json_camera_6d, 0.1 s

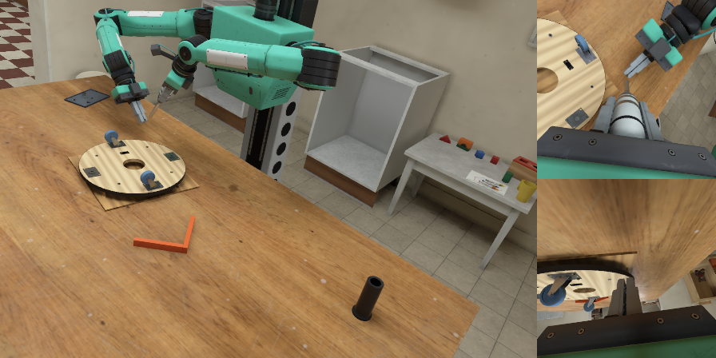R -428 -203 1457, 40 91 3, 63 -30 71, 2. L -323 -265 1346, -56 46 69, 21 -73 66, 35. Base. Camera 752, 19 -83 -52
{"right": {"position": [-0.428, -0.203, 1.457], "rotation": [-0.661, 0.267, 0.701, 0.633, -0.303, 0.712], "gripper": 0.002}, "left": {"position": [-0.323, -0.265, 1.346], "rotation": [-0.804, -0.509, -0.307, 0.209, -0.726, 0.655], "gripper": 0.035}, "base": [0.000, 0.000, 0.000]}

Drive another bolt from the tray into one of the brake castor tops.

{"right": {"position": [-0.428, -0.204, 1.457], "rotation": [-0.661, 0.267, 0.701, 0.633, -0.303, 0.712], "gripper": 0.000}, "left": {"position": [-0.324, -0.262, 1.347], "rotation": [-0.792, -0.519, -0.321, 0.217, -0.731, 0.647], "gripper": 0.000}, "base": [0.000, 0.000, 0.000]}
